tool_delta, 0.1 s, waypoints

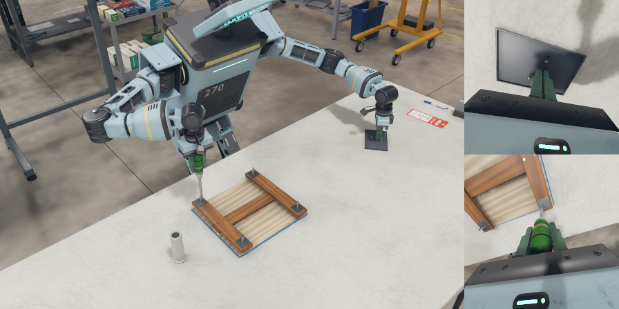R -161 934 1176, 0 100 0, -86 0 -51, 31. L 600 1107 1562, 0 100 0, 20 0 98, 2. Base. Camera 1122, -3 60 80, 100 4 0

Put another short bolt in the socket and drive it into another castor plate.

R500500500500500500469 L500501500500500500499 B500500500
